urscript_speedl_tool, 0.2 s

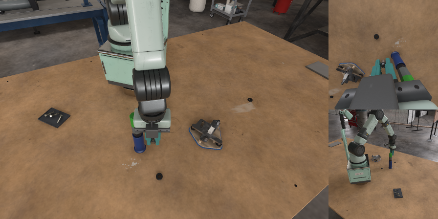R -22 453 278, 0 100 -1, -100 0 -2, 16. Camera 605, 2 75 67, 100 -3 0

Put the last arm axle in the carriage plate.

speedl(in_tool([-0.070, -0.210, 0.066, 0.00, 0.00, 0.00]), a=5)
rq_move(255)
